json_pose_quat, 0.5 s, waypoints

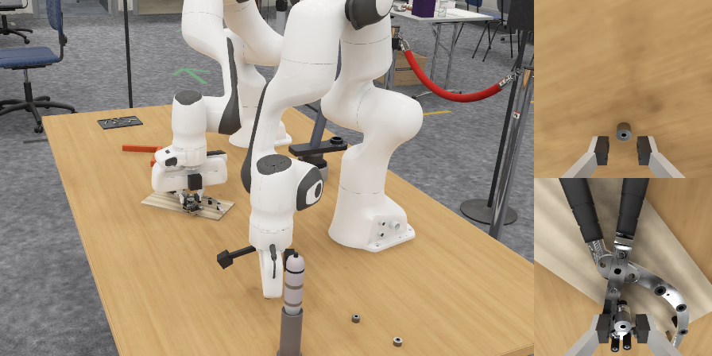R 417 89 801, 0 0 -100, -100 0 0, 25. L 385 531 790, 0 0 -100, -34 -94 0, 28. Camera 856 1510 1522, -39 -83 -41, -91 41 4
{"right": {"position": [0.417, 0.089, 0.801], "rotation": [0.001, 0.707, -0.707, -0.002], "gripper": 0.025}, "left": {"position": [0.385, 0.531, 0.790], "rotation": [0.002, -0.985, 0.174, 0.000], "gripper": 0.028}}

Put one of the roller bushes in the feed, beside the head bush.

{"right": {"position": [0.417, 0.090, 0.801], "rotation": [0.002, 0.707, -0.707, -0.002]}, "left": {"position": [0.384, 0.531, 0.778], "rotation": [0.002, -0.985, 0.173, 0.000], "gripper": 0.000}}
